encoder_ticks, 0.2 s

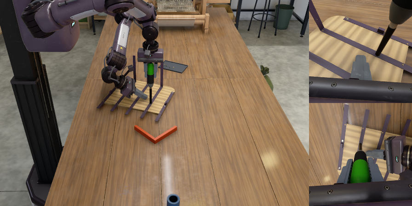R joints 111 12 -124 99 -58 16 89, 455 -37 929, 0 0 -100, -100 6 0, 30. L joints 60 11 -115 97 -50 -85 -14, 424 0 785, 78 6 -62, 6 -100 -1, 0. Torso joints 751. Base. Camera 469 -1315 1655, 0 82 -57, 100 0 0
3317,2182,638,3173,1388,2234,3060,30,2734,2175,743,3153,1480,1086,1889,0,751,0,0,2048

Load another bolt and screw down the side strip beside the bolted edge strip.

3313,2182,636,3172,1390,2230,3062,0,2735,2174,742,3151,1480,1090,1889,0,751,0,0,2048
